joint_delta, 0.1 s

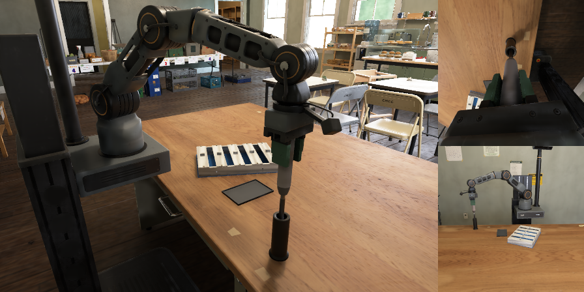R joints 70 44 64 0 73 14, 253 -539 263, 0 0 -100, -99 -11 0, 30. Torso joints 510. Base. Camera -169 -914 514, 52 77 -38, 83 -56 -2

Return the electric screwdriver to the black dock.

R499516536500448501471 B500500500
